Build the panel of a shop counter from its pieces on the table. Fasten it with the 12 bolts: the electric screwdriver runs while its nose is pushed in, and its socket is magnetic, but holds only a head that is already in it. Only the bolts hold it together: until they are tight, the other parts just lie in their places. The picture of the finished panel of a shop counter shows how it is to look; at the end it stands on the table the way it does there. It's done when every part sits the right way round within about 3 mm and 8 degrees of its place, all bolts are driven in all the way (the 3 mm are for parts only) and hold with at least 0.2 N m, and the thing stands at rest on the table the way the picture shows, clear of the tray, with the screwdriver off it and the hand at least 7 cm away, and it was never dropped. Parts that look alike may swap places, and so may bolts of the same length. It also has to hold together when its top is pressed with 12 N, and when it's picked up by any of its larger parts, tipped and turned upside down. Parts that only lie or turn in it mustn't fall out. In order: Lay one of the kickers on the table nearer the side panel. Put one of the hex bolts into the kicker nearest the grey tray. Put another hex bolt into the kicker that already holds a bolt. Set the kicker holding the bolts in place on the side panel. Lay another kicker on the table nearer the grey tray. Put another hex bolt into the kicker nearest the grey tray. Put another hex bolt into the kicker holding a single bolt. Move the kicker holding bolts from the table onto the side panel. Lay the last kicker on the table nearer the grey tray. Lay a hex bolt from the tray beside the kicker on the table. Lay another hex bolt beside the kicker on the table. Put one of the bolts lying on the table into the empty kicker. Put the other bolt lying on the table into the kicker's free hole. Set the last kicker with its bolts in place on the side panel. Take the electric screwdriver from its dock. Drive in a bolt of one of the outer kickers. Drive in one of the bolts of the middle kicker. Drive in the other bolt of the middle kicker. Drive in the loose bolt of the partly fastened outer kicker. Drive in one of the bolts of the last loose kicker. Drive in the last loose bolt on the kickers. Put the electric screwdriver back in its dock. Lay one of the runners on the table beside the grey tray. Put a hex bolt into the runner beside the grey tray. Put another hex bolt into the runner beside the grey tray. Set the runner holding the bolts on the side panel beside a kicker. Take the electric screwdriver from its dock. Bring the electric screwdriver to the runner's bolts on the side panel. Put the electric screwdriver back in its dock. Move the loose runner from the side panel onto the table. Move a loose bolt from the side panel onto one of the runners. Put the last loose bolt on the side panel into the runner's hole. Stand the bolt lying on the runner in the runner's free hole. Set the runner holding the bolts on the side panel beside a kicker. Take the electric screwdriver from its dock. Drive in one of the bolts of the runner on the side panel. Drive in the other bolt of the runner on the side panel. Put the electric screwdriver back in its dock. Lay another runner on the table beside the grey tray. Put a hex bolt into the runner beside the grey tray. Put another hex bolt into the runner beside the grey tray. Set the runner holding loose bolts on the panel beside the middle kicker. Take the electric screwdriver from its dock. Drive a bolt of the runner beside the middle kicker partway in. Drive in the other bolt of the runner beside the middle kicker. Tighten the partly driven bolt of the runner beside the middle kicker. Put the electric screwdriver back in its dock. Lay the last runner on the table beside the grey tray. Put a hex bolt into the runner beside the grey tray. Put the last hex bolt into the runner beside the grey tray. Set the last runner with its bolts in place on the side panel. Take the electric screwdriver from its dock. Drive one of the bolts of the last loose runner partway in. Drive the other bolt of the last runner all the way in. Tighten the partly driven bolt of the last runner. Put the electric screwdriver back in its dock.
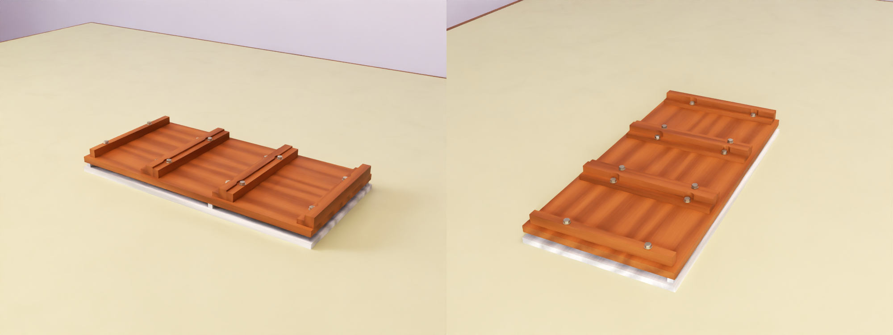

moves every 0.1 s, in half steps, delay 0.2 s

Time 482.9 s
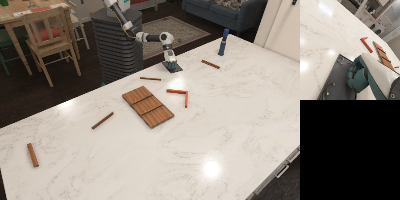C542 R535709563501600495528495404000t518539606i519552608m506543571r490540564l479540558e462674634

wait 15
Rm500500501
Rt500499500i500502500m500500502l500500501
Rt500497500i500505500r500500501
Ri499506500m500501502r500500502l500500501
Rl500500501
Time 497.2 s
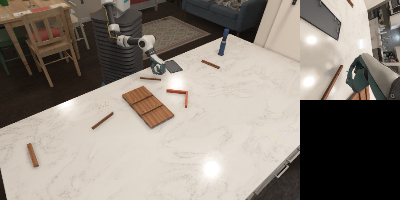C542 R509698528486588454598507484000t517539606i519552608m507543572r490540564l479539558e434668605

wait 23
R499498503496500500500
R500500504490500502500
R503504505482498504500
R504504505473498504500
R505510506465498505500
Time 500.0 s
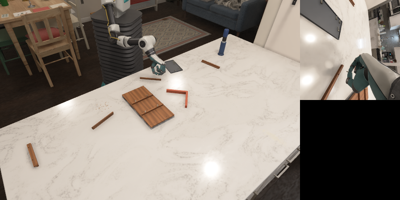C542 R509698528485585449598507484000t517539606i519552608m507543572r490540564l479539558e434669607

R505512506460498505500
R505514506459496506500
R505512506460496508500
R505512506463498506500
R504508505469498505500
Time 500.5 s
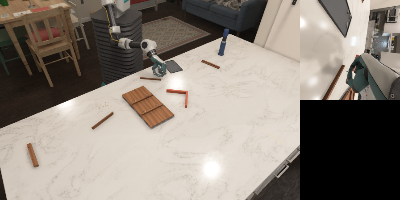C542 R510701528484564425598506484000t517539606i519552608m507543572r490540564l479539558e434677617

R501508506478498504500
R500502504486498502500
R499500503
hold
hold
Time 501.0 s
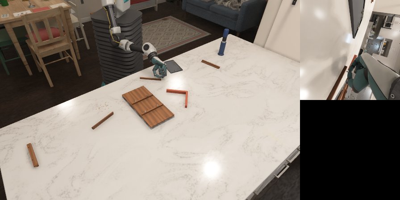C542 R511702528483549415599506484000t517539606i519552608m507543572r490540564l479539558e434679621

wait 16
R499498503
R500500504
R498502505
R498502505
hold
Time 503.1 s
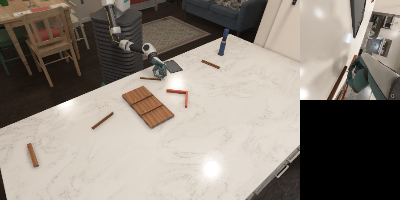C542 R511703528483549415599506484000t517539606i519552608m507543572r490540564l479539558e434679621

R499500503
R500498500
R501498497
hold
hold
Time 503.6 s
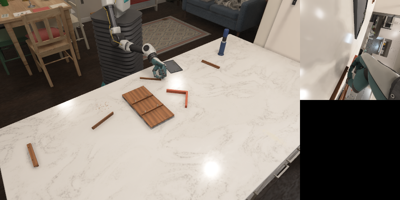C542 R511704528483549415599506484000t517539606i519552608m507543572r490540564l479539558e434679621

hold
R498496505
hold
R497498504
hold
